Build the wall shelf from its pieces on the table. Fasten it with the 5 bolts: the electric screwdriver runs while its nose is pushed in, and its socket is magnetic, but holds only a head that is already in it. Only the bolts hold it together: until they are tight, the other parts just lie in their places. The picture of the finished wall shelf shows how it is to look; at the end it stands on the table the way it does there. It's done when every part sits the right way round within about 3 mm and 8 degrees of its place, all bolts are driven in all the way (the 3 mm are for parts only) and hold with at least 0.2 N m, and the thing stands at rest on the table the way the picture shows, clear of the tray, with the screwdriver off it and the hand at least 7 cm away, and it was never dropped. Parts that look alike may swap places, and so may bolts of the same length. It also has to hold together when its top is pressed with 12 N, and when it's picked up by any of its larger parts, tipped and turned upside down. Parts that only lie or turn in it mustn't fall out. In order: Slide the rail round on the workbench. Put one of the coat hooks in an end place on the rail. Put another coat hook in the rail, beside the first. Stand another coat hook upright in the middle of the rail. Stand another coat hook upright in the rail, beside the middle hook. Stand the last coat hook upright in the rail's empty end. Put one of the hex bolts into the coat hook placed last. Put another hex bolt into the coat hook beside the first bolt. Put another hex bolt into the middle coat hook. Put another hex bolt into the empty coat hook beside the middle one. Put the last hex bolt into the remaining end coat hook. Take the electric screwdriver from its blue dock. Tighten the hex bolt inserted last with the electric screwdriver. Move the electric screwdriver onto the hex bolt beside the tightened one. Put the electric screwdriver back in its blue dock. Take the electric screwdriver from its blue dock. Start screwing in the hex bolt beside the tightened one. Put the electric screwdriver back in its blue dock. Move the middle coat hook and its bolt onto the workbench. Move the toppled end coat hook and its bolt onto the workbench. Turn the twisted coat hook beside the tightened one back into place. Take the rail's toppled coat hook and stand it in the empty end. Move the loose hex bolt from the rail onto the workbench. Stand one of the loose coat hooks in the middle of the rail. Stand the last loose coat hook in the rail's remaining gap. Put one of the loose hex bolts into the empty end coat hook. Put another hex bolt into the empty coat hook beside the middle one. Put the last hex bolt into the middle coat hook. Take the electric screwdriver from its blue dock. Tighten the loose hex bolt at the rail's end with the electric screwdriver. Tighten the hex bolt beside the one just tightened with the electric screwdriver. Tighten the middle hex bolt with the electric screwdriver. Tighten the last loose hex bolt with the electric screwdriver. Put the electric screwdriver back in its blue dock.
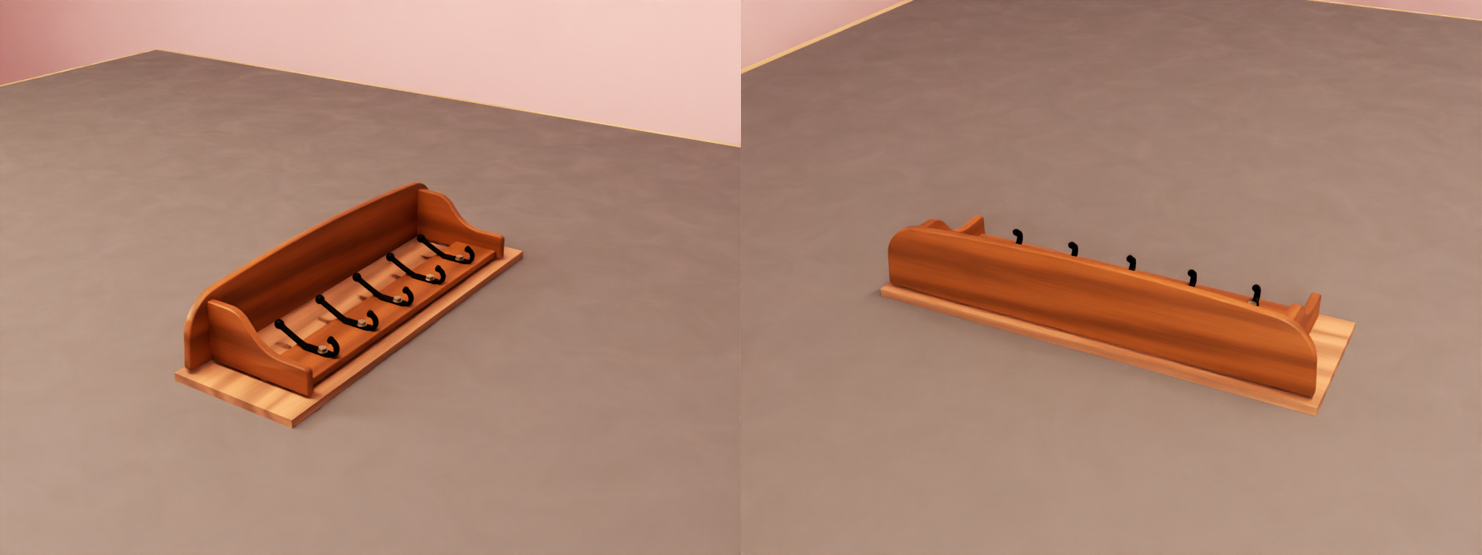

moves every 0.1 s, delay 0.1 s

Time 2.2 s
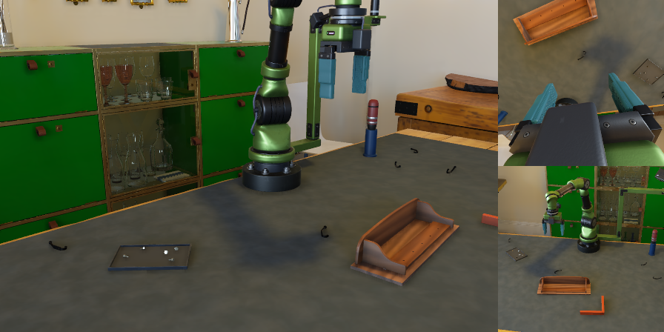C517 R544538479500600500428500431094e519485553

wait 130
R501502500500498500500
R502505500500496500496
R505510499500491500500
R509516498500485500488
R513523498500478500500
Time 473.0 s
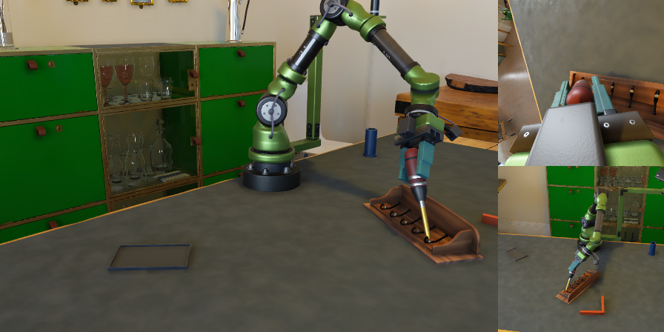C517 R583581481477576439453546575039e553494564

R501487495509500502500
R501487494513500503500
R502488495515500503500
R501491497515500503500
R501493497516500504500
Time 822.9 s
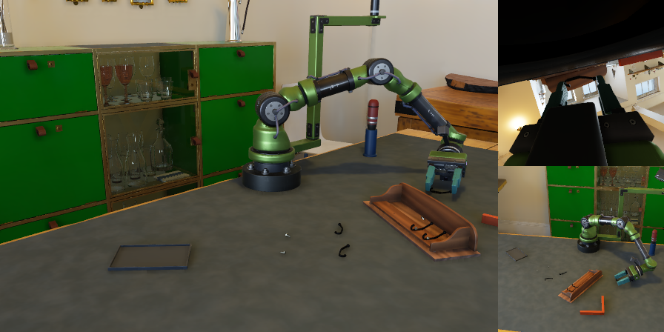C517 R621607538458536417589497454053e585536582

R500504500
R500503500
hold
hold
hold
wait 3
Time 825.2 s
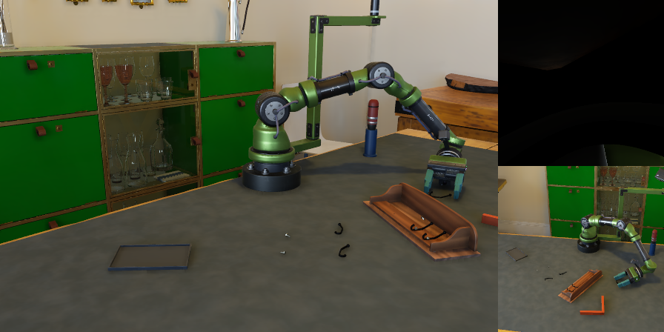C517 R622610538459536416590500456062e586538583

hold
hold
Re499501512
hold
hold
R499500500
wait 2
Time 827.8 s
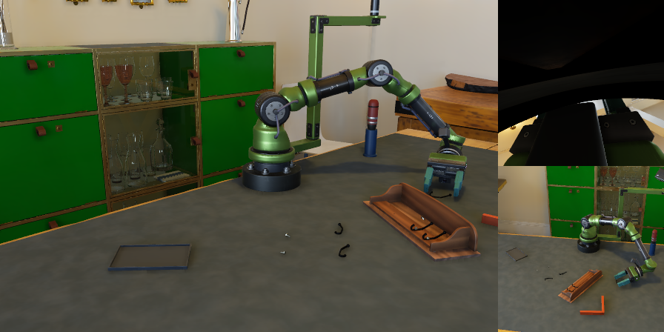C517 R621607538459536416590500456062e585537584

R499489501508512494497e499491484
R498492502510517492507
R497495503513521489504
R498498503514525485500
R498501502514528482490
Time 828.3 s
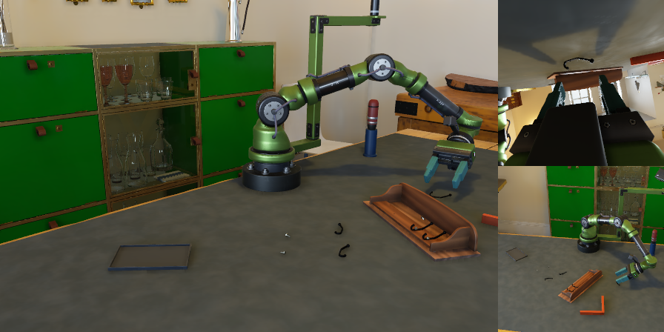C517 R620602539445555437574498433060e584532575

R497501502513529481493
R497502503511528479489
R497502504508528478500
R497502504506529477496
R497502504504529477500
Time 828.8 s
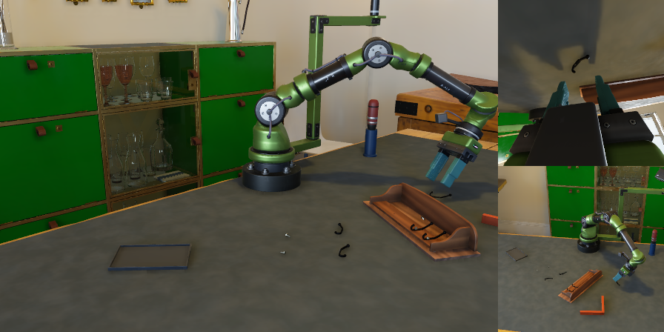C517 R619603540451586483528497404052e577520558

R497502504501528477492
R498503503499526479500
R498505502498523482500
R499507502498518485500
R499507501498513489500
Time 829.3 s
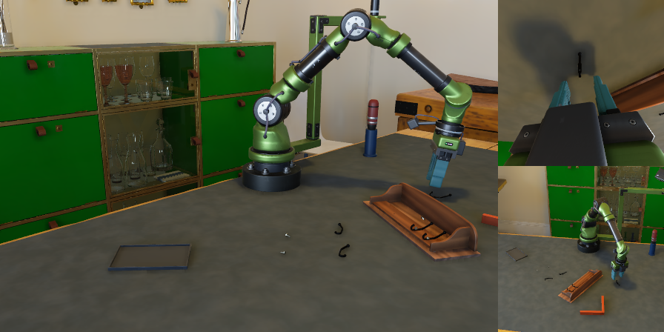C517 R617605542487599502476499403044e562503553

R499507501498509493500
R500507501498505496500
R500506500
R500504500
hold
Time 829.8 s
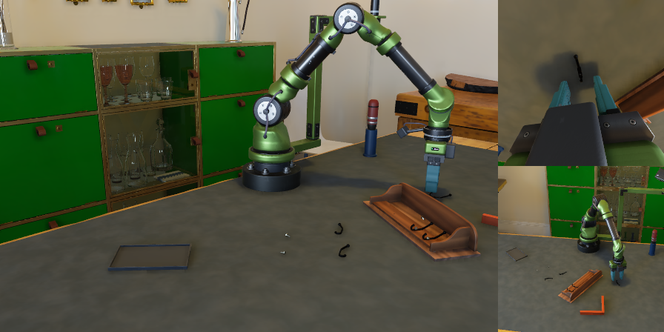C517 R617609543500600500462500408044e559500554

hold
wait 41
R500500500500500500483
R500502500
R500506500500500500474
R500508500
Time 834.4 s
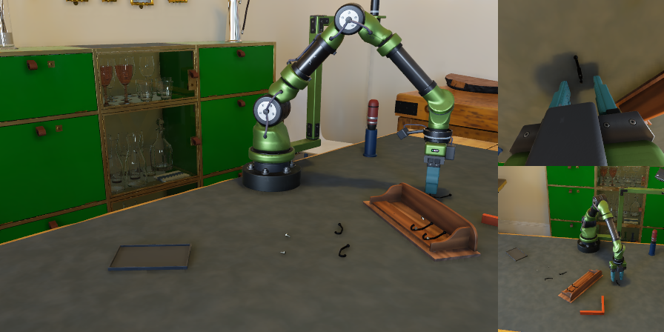C517 R617610543499600500462500408038e559501554

R501508500
R501506500
R500503499500500500482
R500502499
R500501500
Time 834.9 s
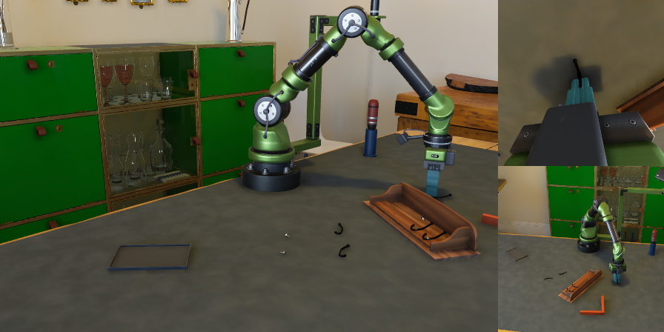C517 R617613543499600500462500408005e561502554

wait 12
R500500500
R500498500
R500495500
R499490500
R498485498500499500500
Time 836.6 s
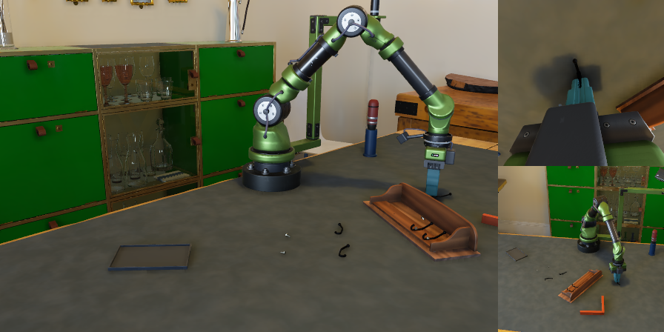C517 R617612543499600500462500408004e561502554

R494479496500497500500
R490474494500495500500
R485472490500493500500
R480473485500491501500
R474476482500488501500
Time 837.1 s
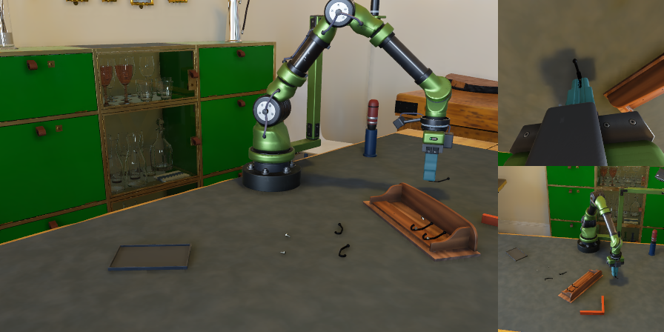C517 R613600540500600500469500405004e552495554

R469481480500486500500
R466487477500484500500
R465493476500483501500
R464499476500483501500
R465506476500484500500
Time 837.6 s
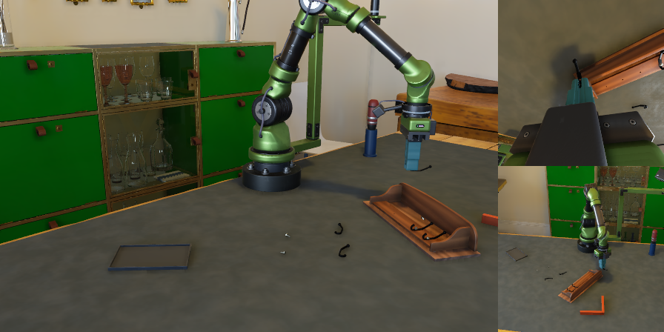C517 R596590528500600500496500400004e537488554

R469513479500486500500
R474518482500487501500
R479521485500490501500
R485523489500493500500
R491522494499495500500
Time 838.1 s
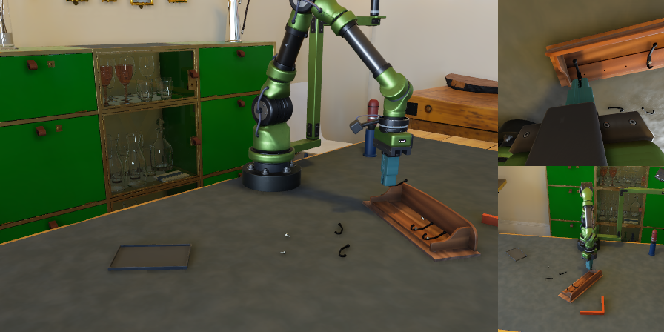C517 R580598516499600500522500402004e533488550

R495519497
R498514498
R499510499
R500506500
R500504501
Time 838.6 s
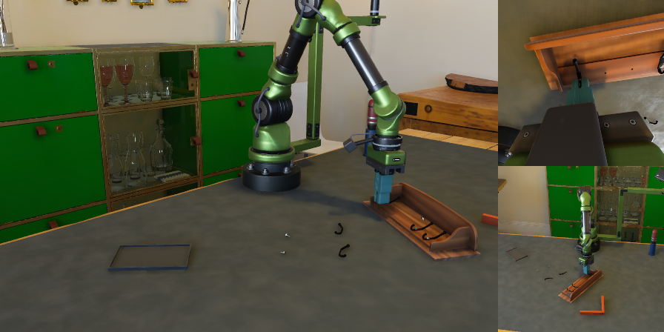C517 R577607514499600499526499404004e536491545

hold
R500500500
hold
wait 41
R501501500
R501502500
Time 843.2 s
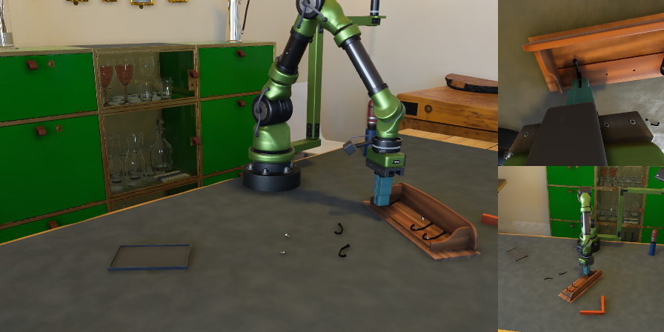C517 R577608514499600499526499404004e537491544

R501502500
hold
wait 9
R499501499
hold
hold
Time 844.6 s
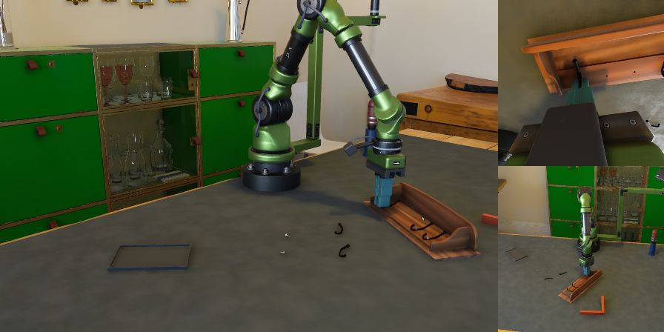C517 R577609514499600499526499404004e537492544

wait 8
R499501500500500500524
hold
hold
hold
hold
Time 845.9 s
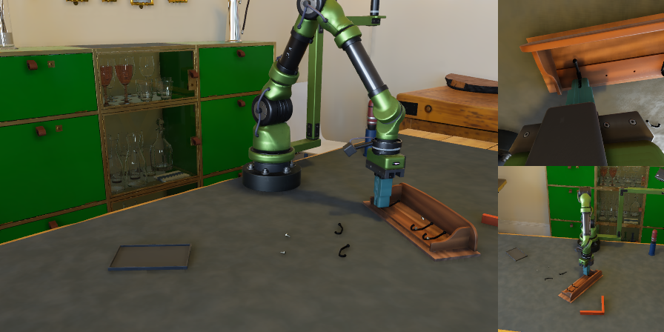C517 R577609514500600499526499404004e537492544

R500500500
hold
hold
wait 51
R500498500
R501496500
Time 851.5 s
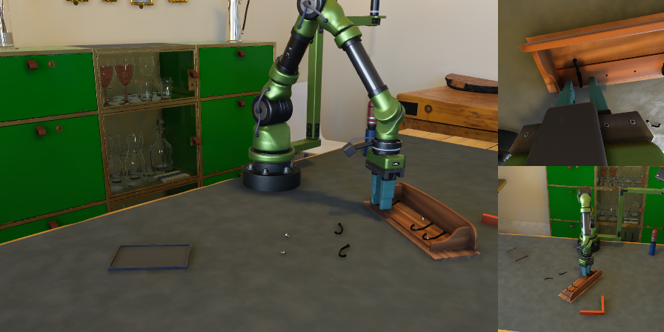C517 R577609514499600499526499404028e537492544

R502492499
R503488498
R506485495
R511483491500500500503
R517486487501501500500
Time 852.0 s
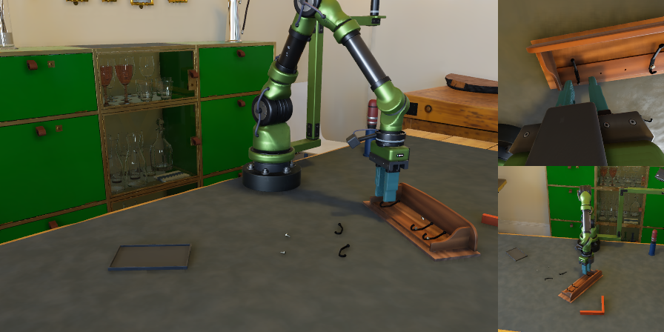C517 R579603513499600499526499403028e536490545

R522491483
R523499481500501500500
R523507481500502500495
R520513484
R516516488
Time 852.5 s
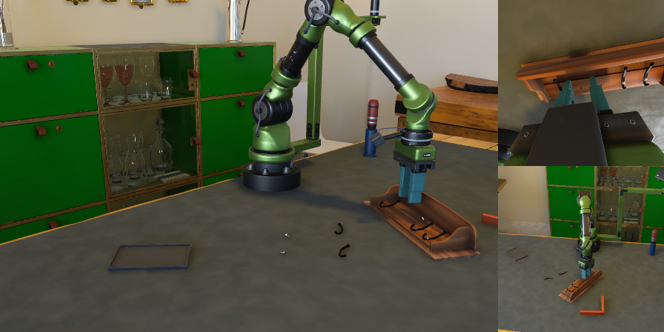C517 R591602503499600500524500403031e542495540

R510516492499500499505
R505513496
R502509498
R501505499
R500502500
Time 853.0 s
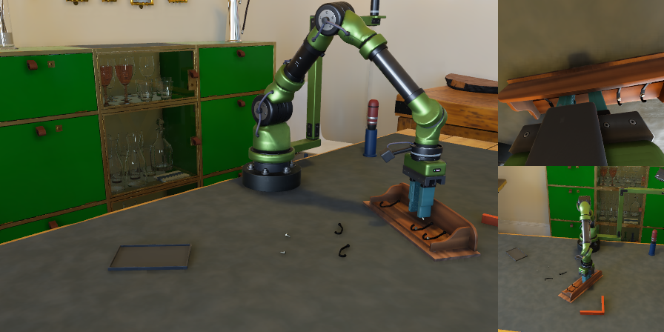C517 R595609500500600500524500403026e547501535

hold
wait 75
R500501500500500500496
R500503500
R500505500500500500491
R500505499
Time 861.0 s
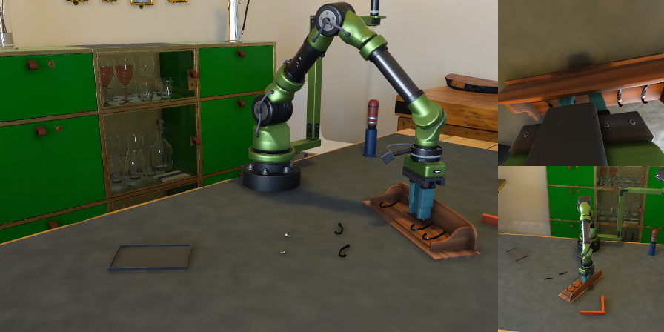C517 R595610500500600499524499403022e548501534

R500504500
R500504500
R500503500
R500502500
R500501500500500500491
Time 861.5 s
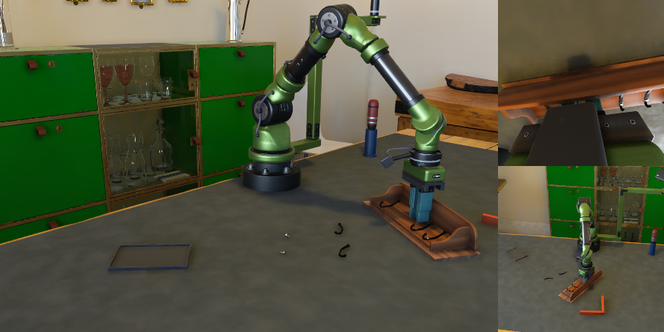C517 R595612500500600499524500403017e548502534

hold
hold
hold
hold
hold
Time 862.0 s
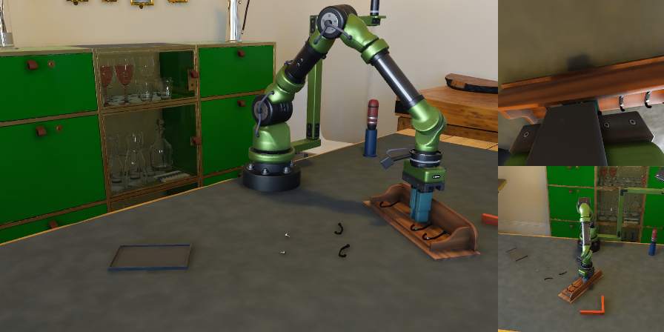C517 R595612500500600499524500403011e548502533

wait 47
R500499500
R500498500
R500496500
R500494500
R498492499500501500500
R497490498
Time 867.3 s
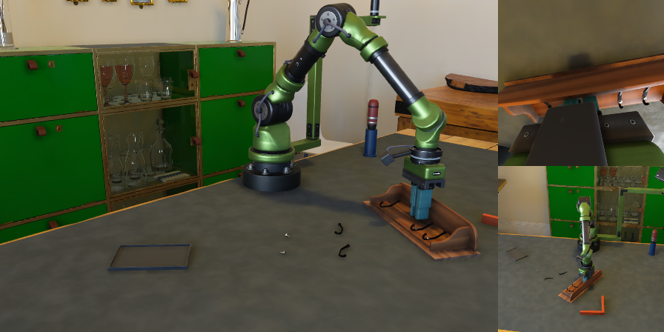C517 R595610500500600499524499403011e548502534

R492490494500503500500
R486491490500506500500
R479494486501508500500
R473496481501510500500
R468499477500512500500
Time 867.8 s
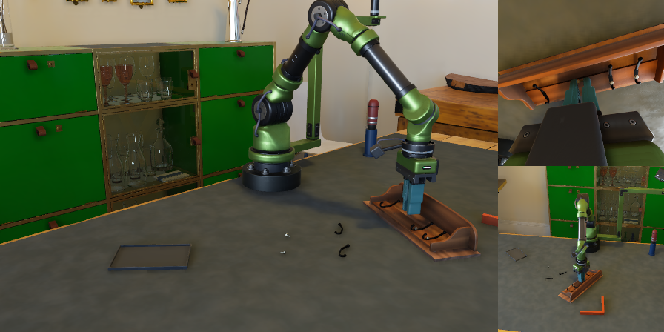C517 R587606494500600500513500401011e543499534

R464501474500514501500
R461502473500515501500
R461502473500516500500
R461502472500516500500
R460502472499515500500
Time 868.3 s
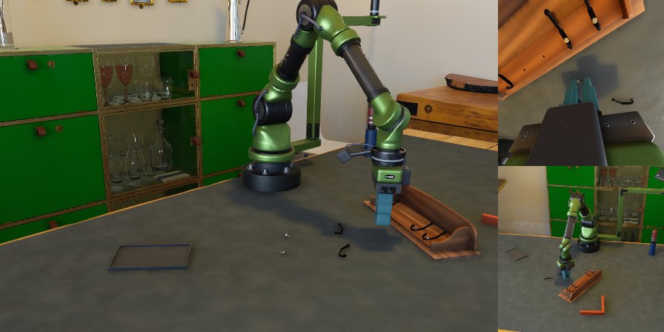C517 R567606479500600500485500401011e536498530

R460502472499515500500
R460501471500515500500
R461501472500515500500
R461502472500515501500
R462502472500515500500
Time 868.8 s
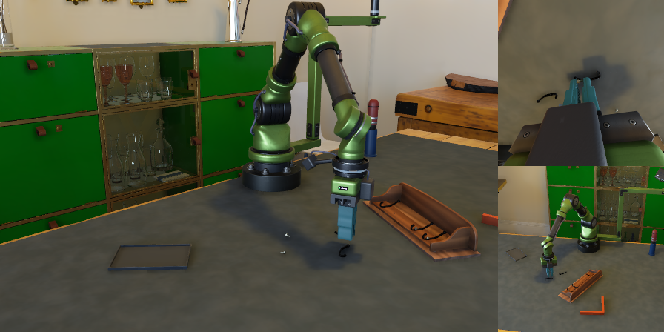C517 R547607465500600500460500409011e529501523

R462502472500516500500
R463503473500515500500
R465504475499513500500
R472505479499511500500
R478507483500509500500
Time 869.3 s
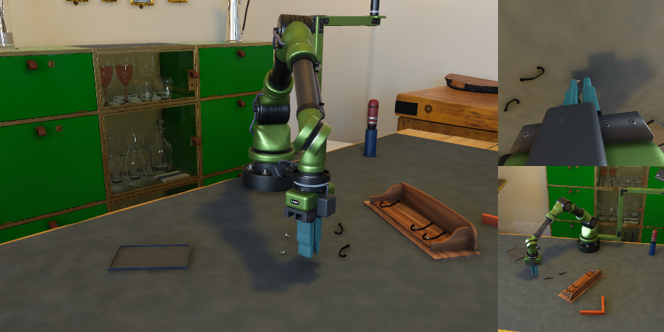C517 R525609448500600500434500425011e522508514

R484508489500506500500
R491508494499503501500
R496506496
R499504498500501500500
R500503500
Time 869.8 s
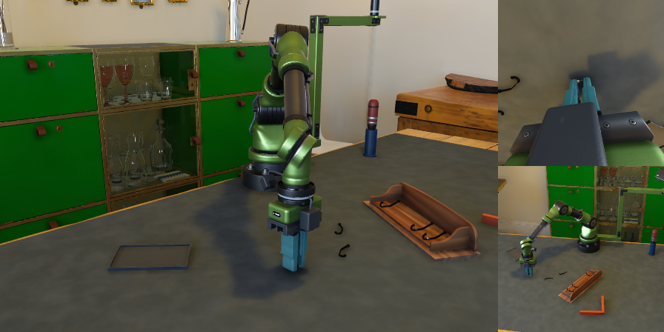C517 R519613443499600500428499431011e520513509

hold
R500500500
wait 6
R500501500
R500502500500500500513
R500502500
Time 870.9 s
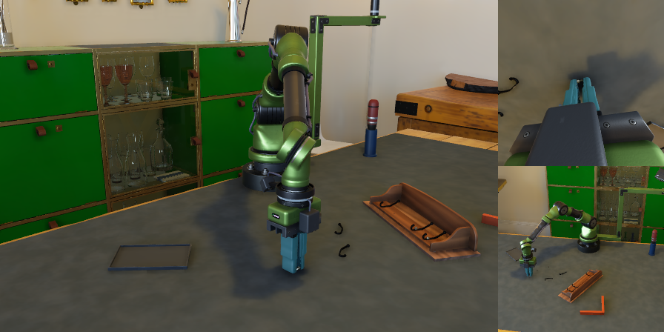C517 R519613443499600500427500431011e520514509

hold
hold
hold
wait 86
R500499500
R501497501500501500500
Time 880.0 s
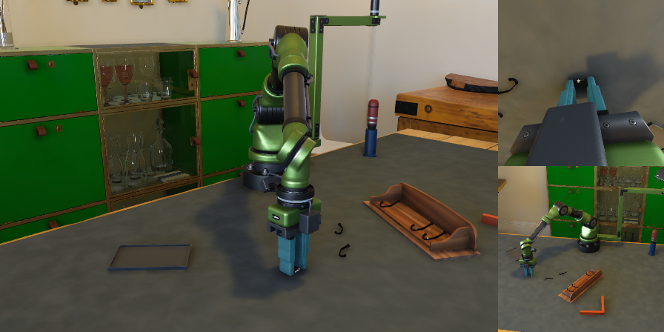C517 R519614443499600500427500431024e520514509

R502492501500504500500
R503487502500509500500
R505483503500515500503
R508480505500522500500
R511478506500528500507
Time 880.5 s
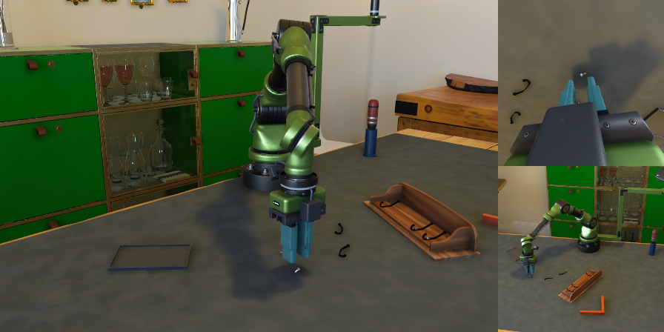C517 R521607445500600500416500445025e521511511

R512479507500533500500
R513483507500536500506
R514487507500537500500
R514490508501538500507
R514493508501538500500
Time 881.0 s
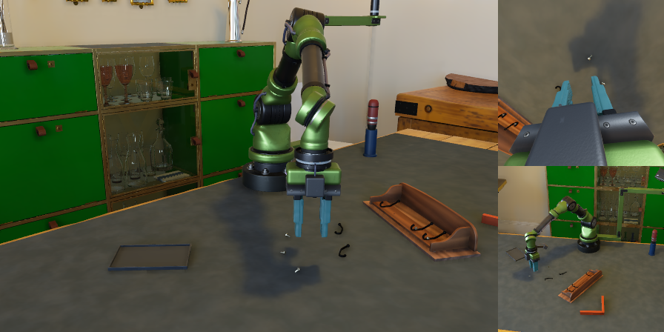C517 R528597449500600500400500509043e529505518

R514495507500538500506
R514496508500538500500
R515497508500538500507
R515499508500538500500
R514501508500538500504
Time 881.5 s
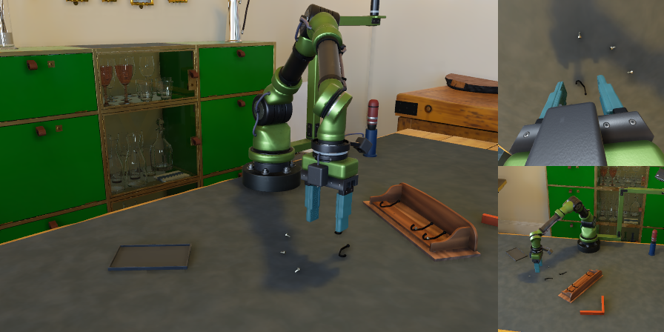C517 R536595453500600500432500573057e537504523

R514503508500538500500
R514505508500538500500
R514509508500538500500
R513513507500537500500
R512516507500534500500
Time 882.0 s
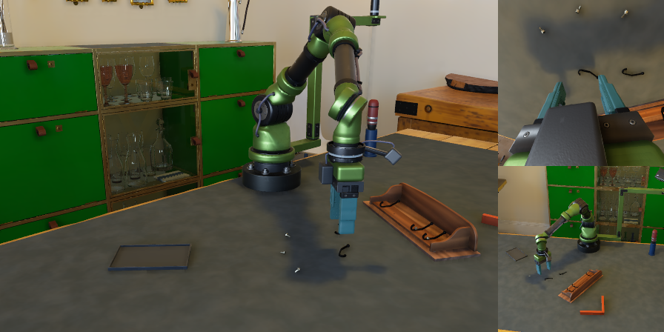C517 R544598458501600500499500600061e546505527

R510519506500528500505
R509520504500522500500e511509499
R506519503500516500500
R504516502500509500500
R502512501500505500497
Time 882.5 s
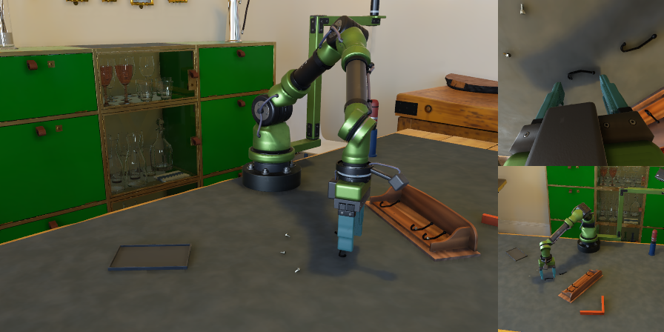C517 R548608461501600500541500591066e554511527

R500508501
R500504500
hold
hold
hold
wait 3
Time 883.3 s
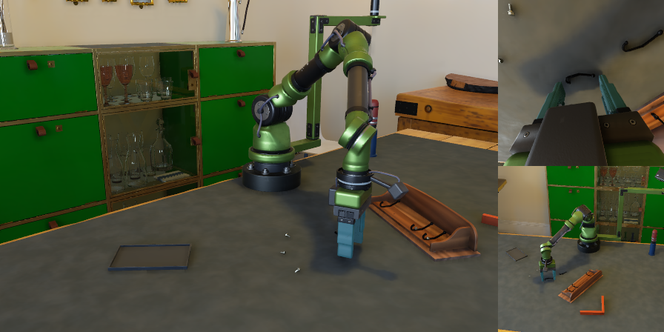C517 R549612461501600500545500590063e555513526

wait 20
R500502500500499500500
R500504500
R500505500
R500505500
R500503500
R500502500500500500486
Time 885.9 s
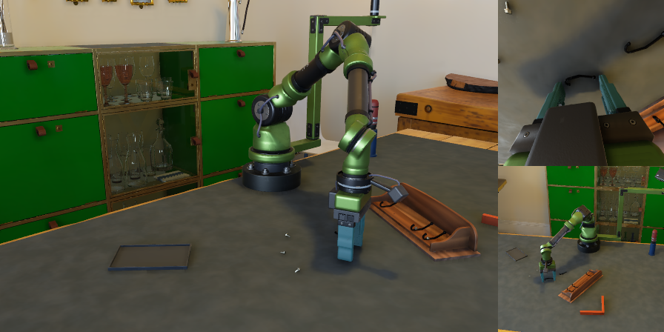C517 R549613461501600500544500590063e555514526

hold
hold
hold
hold
hold
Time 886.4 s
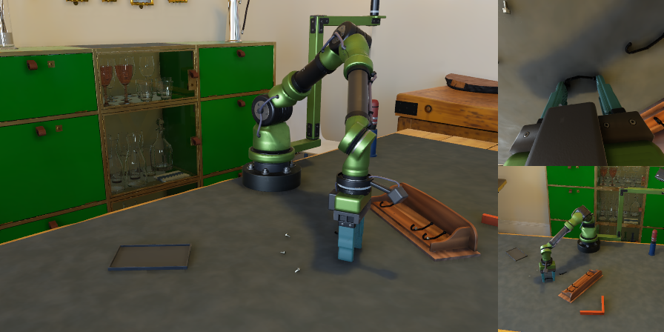C517 R549614461501600500544500590053e555514525

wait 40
R500498500
R500495501500499500500
R500493503502498498500
R501492507504496495500
R503490512507492491500
